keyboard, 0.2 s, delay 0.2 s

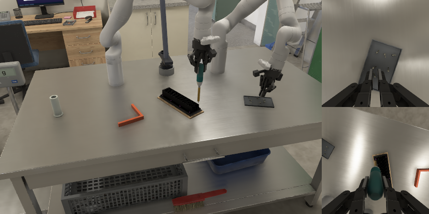R 172 534 1161, 0 100 1, -89 1 -45, 31. L 512 711 1227, -22 97 -2, -13 -1 99, 10. Camera 778, -1 54 84, 100 2 0

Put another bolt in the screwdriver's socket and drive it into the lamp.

R> x31 L> d4 f8 w4 l2
